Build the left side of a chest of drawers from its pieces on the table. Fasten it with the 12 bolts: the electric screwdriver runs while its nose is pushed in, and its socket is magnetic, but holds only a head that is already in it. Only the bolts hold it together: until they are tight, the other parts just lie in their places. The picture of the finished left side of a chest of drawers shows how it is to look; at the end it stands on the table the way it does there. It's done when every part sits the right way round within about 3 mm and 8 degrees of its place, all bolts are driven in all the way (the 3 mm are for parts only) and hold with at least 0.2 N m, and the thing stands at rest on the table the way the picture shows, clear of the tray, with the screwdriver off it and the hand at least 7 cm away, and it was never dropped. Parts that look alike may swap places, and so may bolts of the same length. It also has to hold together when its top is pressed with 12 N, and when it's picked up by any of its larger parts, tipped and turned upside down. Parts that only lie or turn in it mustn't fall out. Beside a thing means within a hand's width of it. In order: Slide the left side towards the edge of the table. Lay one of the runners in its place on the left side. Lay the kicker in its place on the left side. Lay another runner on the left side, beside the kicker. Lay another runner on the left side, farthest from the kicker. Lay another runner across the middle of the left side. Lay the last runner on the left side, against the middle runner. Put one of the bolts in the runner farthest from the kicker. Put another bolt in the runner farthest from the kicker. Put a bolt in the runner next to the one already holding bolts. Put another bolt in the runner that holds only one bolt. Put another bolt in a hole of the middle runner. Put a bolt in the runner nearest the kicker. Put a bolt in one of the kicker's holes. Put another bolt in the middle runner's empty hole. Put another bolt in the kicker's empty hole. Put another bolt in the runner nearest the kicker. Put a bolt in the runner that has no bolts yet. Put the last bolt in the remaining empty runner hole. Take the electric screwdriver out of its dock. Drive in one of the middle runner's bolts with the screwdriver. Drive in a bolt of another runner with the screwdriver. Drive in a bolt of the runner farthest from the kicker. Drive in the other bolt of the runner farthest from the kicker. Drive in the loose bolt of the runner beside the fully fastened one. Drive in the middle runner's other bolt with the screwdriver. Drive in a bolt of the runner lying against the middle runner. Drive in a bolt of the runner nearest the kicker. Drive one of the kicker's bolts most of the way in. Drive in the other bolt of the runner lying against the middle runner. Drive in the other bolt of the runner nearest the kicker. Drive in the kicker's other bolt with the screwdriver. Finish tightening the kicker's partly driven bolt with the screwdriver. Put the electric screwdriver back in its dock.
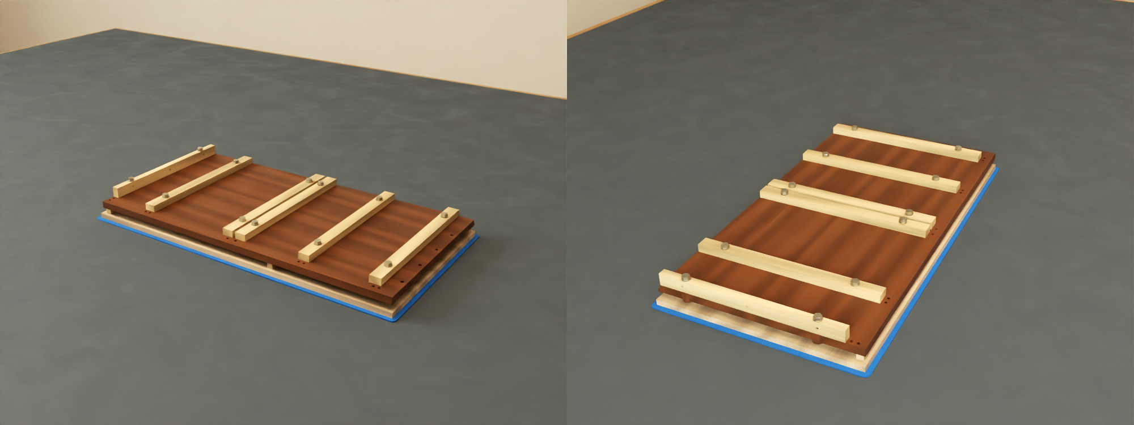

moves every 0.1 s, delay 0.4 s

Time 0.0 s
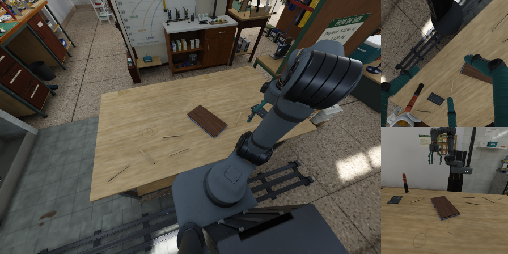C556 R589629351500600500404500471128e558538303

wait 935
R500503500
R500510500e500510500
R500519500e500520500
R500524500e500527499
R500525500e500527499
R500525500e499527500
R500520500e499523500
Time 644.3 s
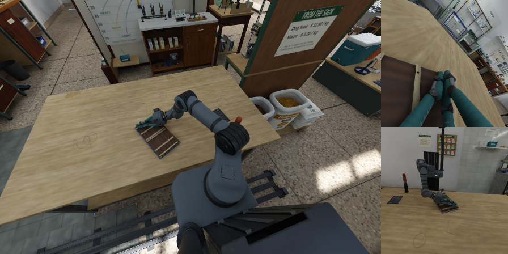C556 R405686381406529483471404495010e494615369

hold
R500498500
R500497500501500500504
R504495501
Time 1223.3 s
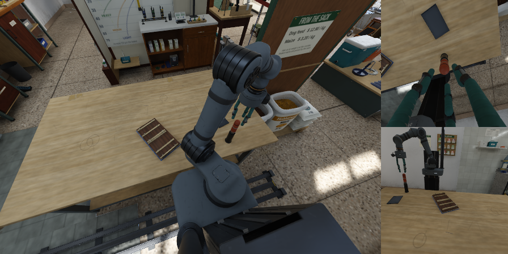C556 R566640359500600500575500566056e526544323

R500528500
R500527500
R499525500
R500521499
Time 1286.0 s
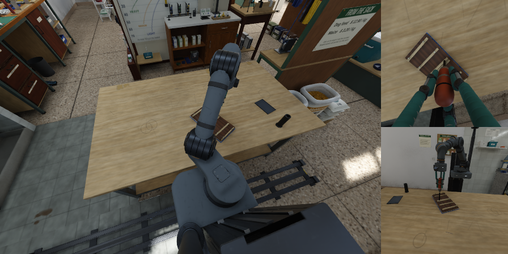C556 R548653406500600500576500566034e527561354

hold
hold
hold
hold
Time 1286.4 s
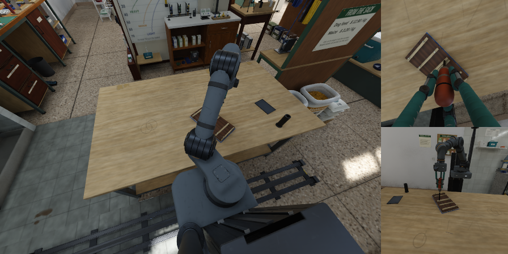C556 R548653406500600500576500566034e527561354

hold
hold
hold
hold
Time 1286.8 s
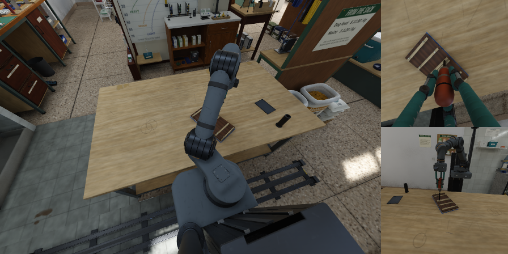C556 R548653406500600500576500566034e527561354

hold
hold
hold
hold
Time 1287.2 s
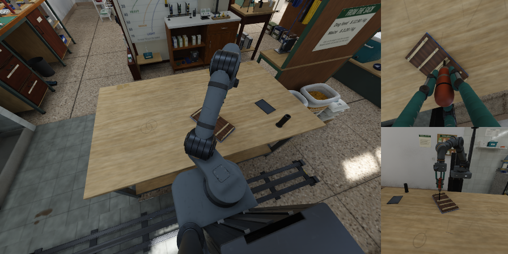C556 R548653406500600500576500566034e527561354

hold
hold
hold
hold
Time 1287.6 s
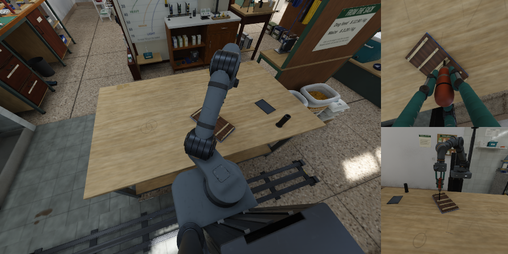C556 R548653406500600500576500566034e527561354

hold
hold
hold
hold
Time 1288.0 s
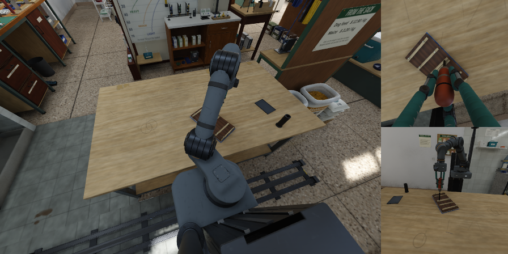C556 R548653406500600500576500566034e527561354

hold
hold
hold
hold
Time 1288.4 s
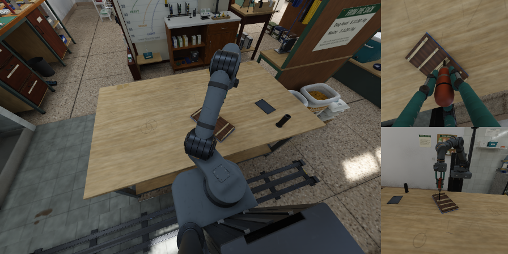C556 R548653406500600500576500566034e527561354

hold
R499500499
hold
hold
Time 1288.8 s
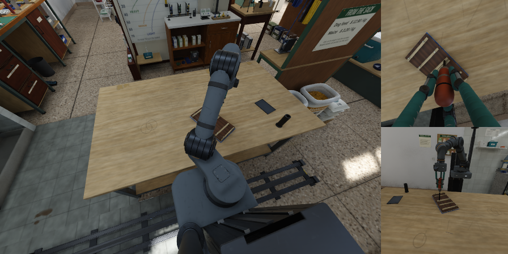C556 R548653406500600500576500566034e527561354

hold
R500500499
hold
hold
